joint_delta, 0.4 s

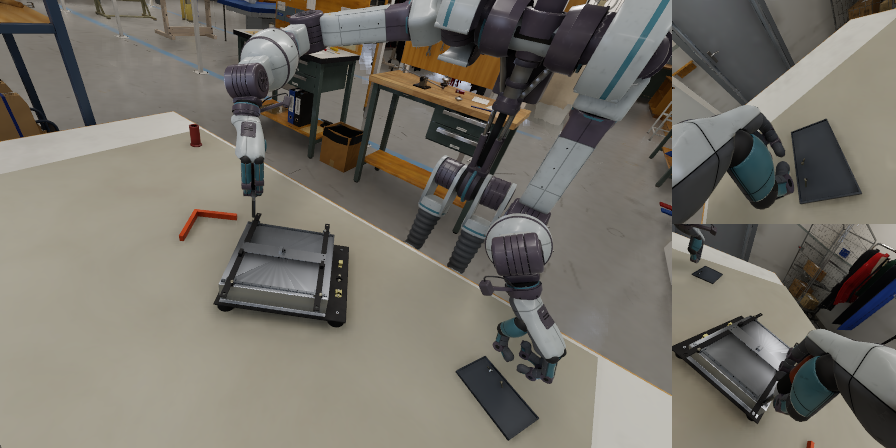R joints 48 71 -55 102 88 -48 -24, 604 -389 201, -2 0 -100, 70 71 -1, 22, tips 21 35 153, 33 76 154, 8 78 154. L joints 5 -1 1 114 -38 -100 67, 494 322 54, 1 0 -100, -20 -98 -1, 1, tips 24 -42 133, 27 -74 135, 9 -54 92. Torso joints 570. Base. Camera 1074 167 652, -68 -42 -60, -61 78 15

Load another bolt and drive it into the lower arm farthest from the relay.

R502501502502501497502485t501525492i498490497m500488495 L500500500500500500500499t500500500i500500500m500500500 B500500500
